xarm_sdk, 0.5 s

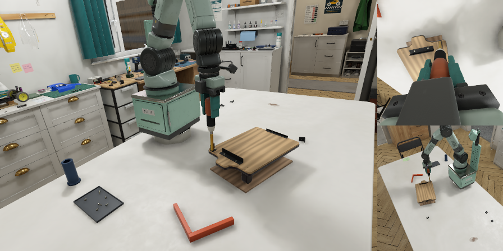R 333 -155 237, 0 0 -100, -95 31 0, 34. Camera 717 -763 517, -57 71 -41, 80 59 -8
arm.set_servo_cartesian([332.9, -155.2, 236.9, 179.8, 0.1, -108.2])
arm.set_gripper_position(311)

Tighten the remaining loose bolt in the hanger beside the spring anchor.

arm.set_servo_cartesian([332.1, -155.8, 231.0, 179.8, 0.1, -108.1])
arm.set_gripper_position(4)
